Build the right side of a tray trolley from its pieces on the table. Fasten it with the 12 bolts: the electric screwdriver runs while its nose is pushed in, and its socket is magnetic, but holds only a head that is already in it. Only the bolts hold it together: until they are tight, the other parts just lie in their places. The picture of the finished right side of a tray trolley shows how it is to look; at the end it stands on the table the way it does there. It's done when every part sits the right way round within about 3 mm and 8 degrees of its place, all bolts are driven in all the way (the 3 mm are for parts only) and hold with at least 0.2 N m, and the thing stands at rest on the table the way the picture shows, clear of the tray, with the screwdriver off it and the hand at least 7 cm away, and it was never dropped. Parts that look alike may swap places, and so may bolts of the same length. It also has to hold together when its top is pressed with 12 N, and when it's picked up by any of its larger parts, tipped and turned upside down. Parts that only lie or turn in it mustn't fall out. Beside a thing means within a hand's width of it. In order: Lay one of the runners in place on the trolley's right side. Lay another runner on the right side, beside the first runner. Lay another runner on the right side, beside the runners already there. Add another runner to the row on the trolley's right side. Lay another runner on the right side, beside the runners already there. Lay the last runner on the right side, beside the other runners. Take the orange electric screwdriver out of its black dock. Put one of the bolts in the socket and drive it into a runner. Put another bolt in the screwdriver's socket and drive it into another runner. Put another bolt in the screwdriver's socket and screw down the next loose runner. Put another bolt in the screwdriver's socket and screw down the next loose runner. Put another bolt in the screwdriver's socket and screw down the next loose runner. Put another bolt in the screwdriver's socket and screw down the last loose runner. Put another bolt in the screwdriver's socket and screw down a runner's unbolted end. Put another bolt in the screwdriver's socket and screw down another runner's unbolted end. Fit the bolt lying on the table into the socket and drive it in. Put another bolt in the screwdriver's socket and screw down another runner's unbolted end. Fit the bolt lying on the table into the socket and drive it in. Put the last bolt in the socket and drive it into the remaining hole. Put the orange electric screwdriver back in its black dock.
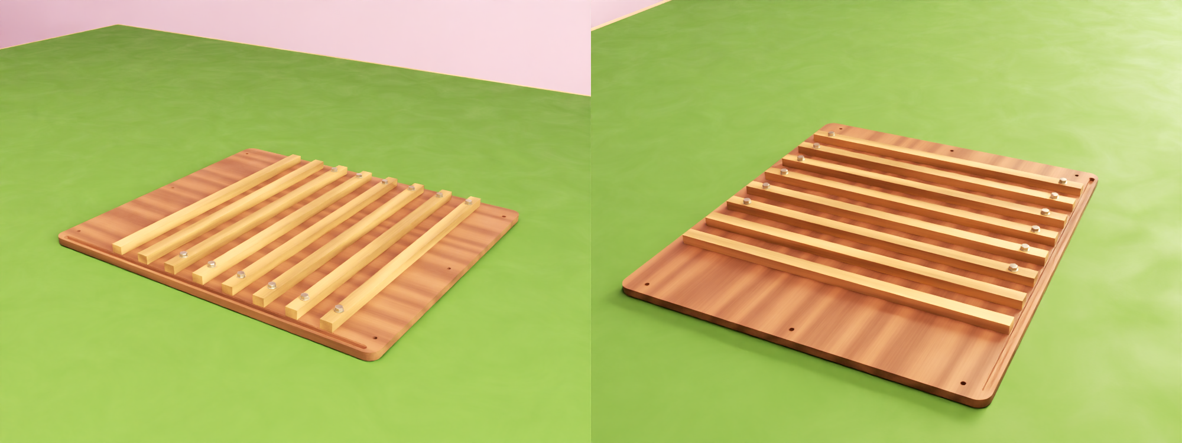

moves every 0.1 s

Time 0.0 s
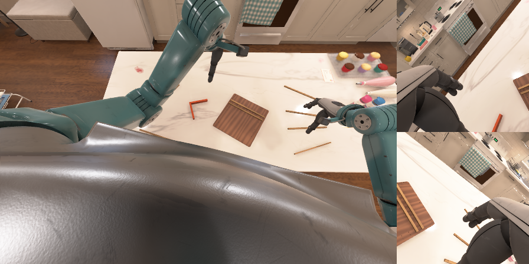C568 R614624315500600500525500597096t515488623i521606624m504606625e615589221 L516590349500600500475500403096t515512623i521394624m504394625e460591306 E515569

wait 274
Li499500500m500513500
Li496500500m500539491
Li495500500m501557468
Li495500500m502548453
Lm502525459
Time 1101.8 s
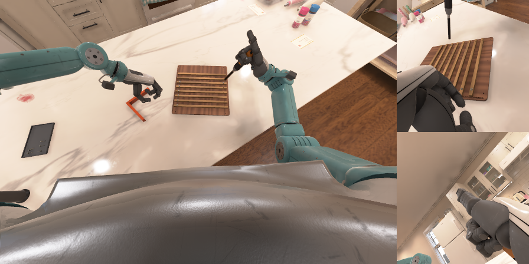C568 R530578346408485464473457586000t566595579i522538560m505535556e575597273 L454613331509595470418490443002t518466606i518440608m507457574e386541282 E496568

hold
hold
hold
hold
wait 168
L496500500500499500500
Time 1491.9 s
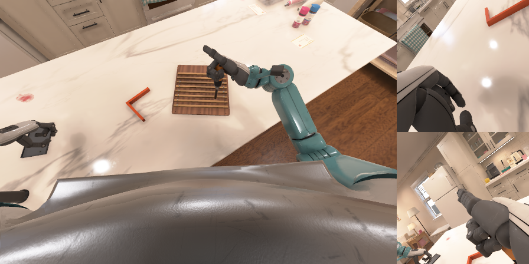C568 R506575324412513455454484587000t565595579i522538559m505535557e590597263 L352625294506600500475501403002t518466606i518440608m507457574e371556212 E496568

R533496533487512507500 L452499479500485505500
R527499527490510506500 L457500481499486504500e501498495
R521503520493508504500 L465501484499489503500
R513505512495505502500t497502500 L475501490500492503500
R507506506497503501500t495503500 L484501494500495502500
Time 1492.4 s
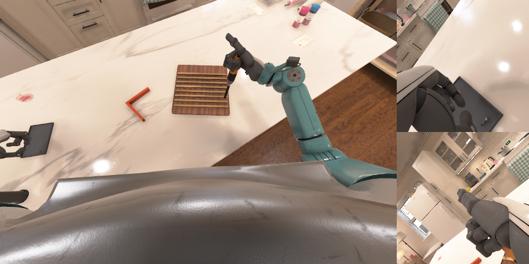C568 R518575335405498468468495595000t564596579i522538559m505535557e592597261 L333625285501600501496501400002t518466606i518440608m507457574e372556209 E496568

R503505502 L492501496
R500504501t498501500 L498500499
Rt502499500
hold
hold
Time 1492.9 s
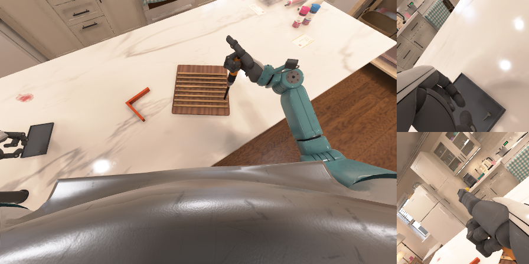C568 R518576336405498468469496595000t564596579i522538559m505535557e591597261 L331625285500600500497500400002t518466606i518440608m507457574e372556210 E496568

hold
R500500500500500499500
hold
hold
hold
hold
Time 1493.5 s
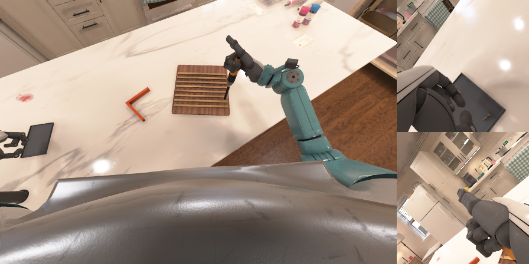C568 R518576336405498468469496595000t564596579i522538559m505535557e591597261 L331625285500600500497500400002t518466606i518440608m507457574e372556210 E496568

hold
hold
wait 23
R501501500
R502502501
R501502501
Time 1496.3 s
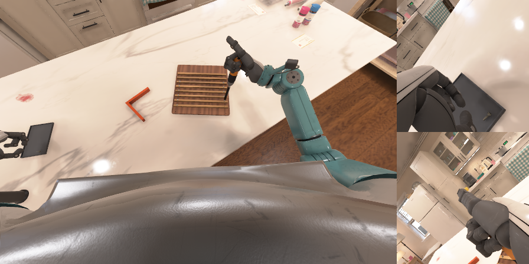C568 R518577336405498468469496595000t564596579i522538559m505535557e591597261 L331625285500600500497500400002t518466606i518440608m507457574e372556210 E496568

R501501501
R500501500
R500501500
R500502500
R500502500
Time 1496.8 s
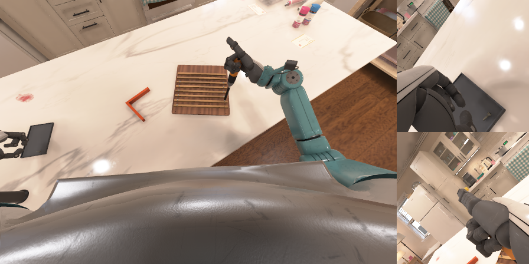C568 R518578336405498468469496595000t564596579i522538559m505535557e591597261 L331625285500600500497500400002t518466606i518440608m507457574e372556210 E496568

R500502500
R500502500
hold
R500501500
hold
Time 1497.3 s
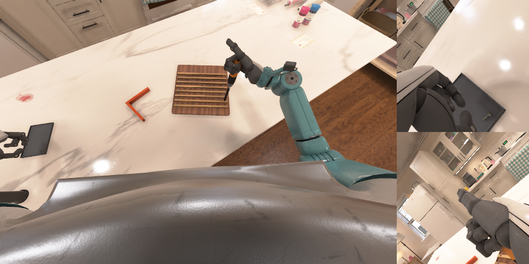C568 R519579336405498468469496595000t564596579i522538559m505535557e591598260 L331625285500600500497500400002t518466606i518440608m507457574e372556210 E496568

hold
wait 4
R500501500
R500502500
R500502500
R500502500
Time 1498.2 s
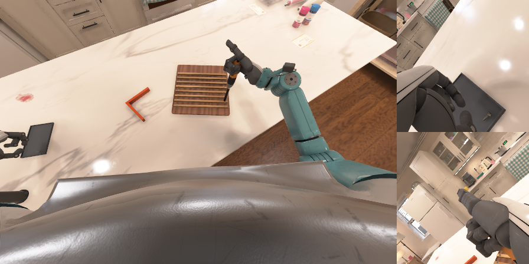C568 R519580336405498468469496595000t564596579i522538559m505535557e590598260 L331625285500600500497500400002t518466606i518440608m506457574e372556210 E496568

R500502500
R500502500
R500502500
R500503500
R500503500
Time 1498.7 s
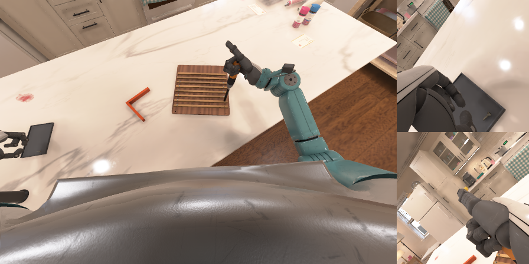C568 R519581336405499468469496595000t564596579i522538559m505535557e590598260 L331625285500600500497500400002t518466606i518440608m507457574e372556210 E496568

R500503500
R500503500
R500503500 L500500500
R500504500
hold
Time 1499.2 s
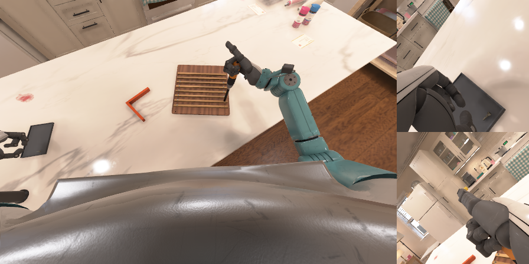C568 R519581336405499468469495595000t564596579i522538559m505535557e590598260 L331625285500600500497500400002t518466606i518440608m507457574e372556210 E496568

hold
hold
hold
hold
hold
